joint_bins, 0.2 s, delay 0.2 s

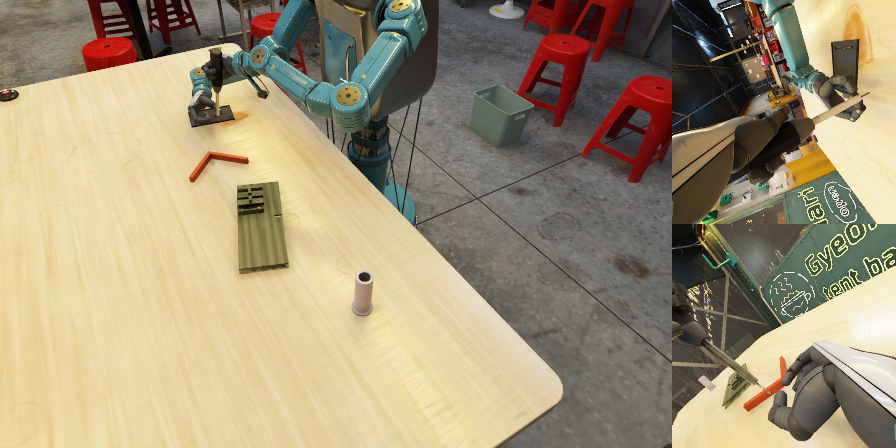R joints 38 8 -1 58 88 -75 -6, 554 -83 67, -34 92 -20, 94 34 -5, 3, tips 18 33 106, 18 60 108, 6 43 74. L joints 73 31 -73 109 25 -32 -26, 588 -27 236, 90 -20 -37, 18 98 -11, 0, tips 67 -96 78, 21 -32 74, 4 -29 65. Torso joints 254. Base. Camera 839 1181 833, -36 -61 -71, -87 50 1

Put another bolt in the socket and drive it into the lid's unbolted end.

120 143 122 157 112 136 147 8 128 128 128 128 128 128 128 128 128 141 141 128 138 141 112 132 0 128 128 128 128 128 128 128 128 128 129 128 128 128
